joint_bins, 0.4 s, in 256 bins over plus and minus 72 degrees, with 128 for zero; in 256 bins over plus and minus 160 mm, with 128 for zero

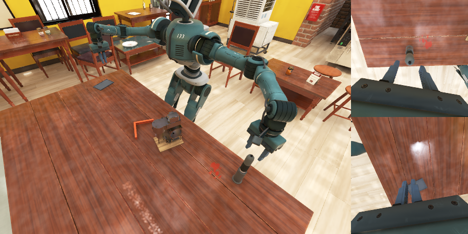R joints 78 59 -61 95 -94 109 -56, 471 -339 277, 0 1 -100, 100 0 0, 10. L joints 122 81 -122 45 -85 91 -52, 341 729 246, 3 0 -100, -25 -97 -1, 52. Torso joints 400. Base. Camera 802 780 766, -48 -53 -70, -75 66 1

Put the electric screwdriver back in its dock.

128 128 128 128 128 128 128 23 132 127 131 127 124 133 128 121 128 128 128 128
